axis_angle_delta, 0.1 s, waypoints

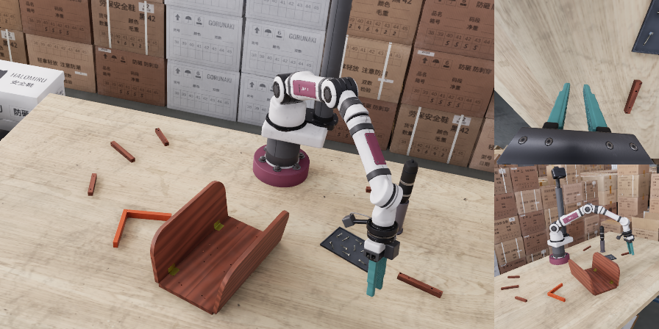R 478 322 80, 18 9 -98, -90 43 -12, 26. Camera 1606 227 1195, -79 -16 -59, -25 97 7

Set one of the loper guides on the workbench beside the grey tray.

position: -1.0 4.0 -2.5; rotation: 0.07 -0.02 1.00 7.8
